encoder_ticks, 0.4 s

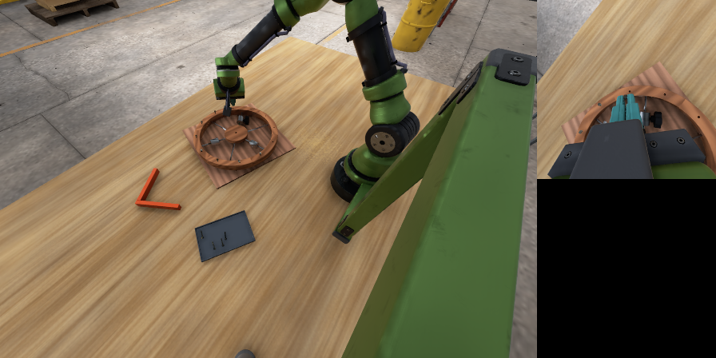R joints 9 37 27 99 -80 50 90, 532 19 88, 45 -33 -83, -66 -74 -7, 6. Camera 23 444 534, 34 -44 -83, -79 -61 0
2146,2464,2355,3171,1135,2620,3070,6

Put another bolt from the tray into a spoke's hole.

2139,2491,2328,3170,1095,2588,3120,5
